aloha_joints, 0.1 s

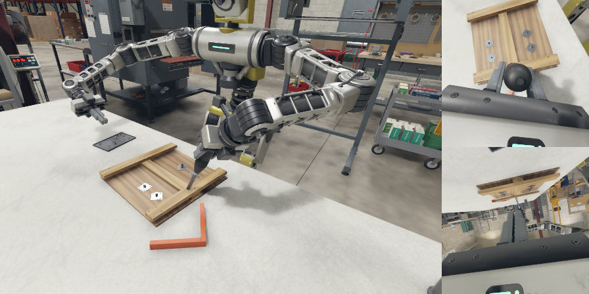R joints 59 65 -80 67 153 -80 70, 440 -310 127, 0 91 -42, -100 0 0, 2. L joints 70 58 -77 91 122 -73 -101, 443 192 166, -13 -68 -72, -85 45 -27, 36. Torso joints 403. Base. Camera 857 522 481, -73 -49 -48, -58 82 4
[1.223, 1.021, -1.348, 1.583, 2.132, -1.266, -1.755, 0.33, 1.024, 1.139, -1.397, 1.164, 2.669, -1.398, 1.222, 0.01, 0.403, 0.000, 0.000, 0.000]

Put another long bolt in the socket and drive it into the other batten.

[1.238, 1.029, -1.335, 1.591, 2.142, -1.283, -1.744, 0.23, 1.024, 1.140, -1.397, 1.165, 2.669, -1.398, 1.221, 0.00, 0.403, 0.000, 0.000, 0.000]
